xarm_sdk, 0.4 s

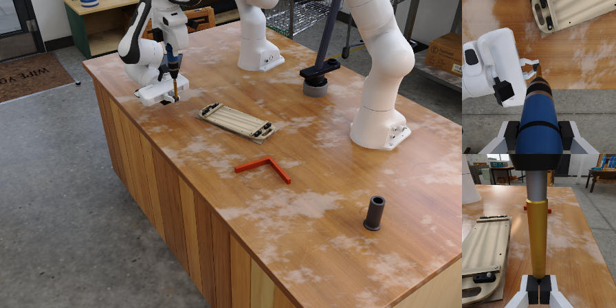R 577 -131 97, -17 98 -14, 99 17 0, 1. L 574 -122 291, -3 0 -100, 1 100 0, 36. Camera 1173 1180 917, -43 -67 -60, -84 55 -2
right.set_servo_cartesian([576.8, -131.4, 96.9, -178.8, -82.1, 98.6])
right.set_gripper_position(14)
left.set_servo_cartesian([574.3, -121.8, 291.4, 179.7, -1.5, 179.7])
left.set_gripper_position(385)

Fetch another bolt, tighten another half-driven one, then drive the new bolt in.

right.set_servo_cartesian([576.8, -131.4, 97.0, -178.8, -82.1, 98.6])
right.set_gripper_position(0)
left.set_servo_cartesian([574.2, -121.8, 292.6, 179.7, -1.5, 180.2])
left.set_gripper_position(0)
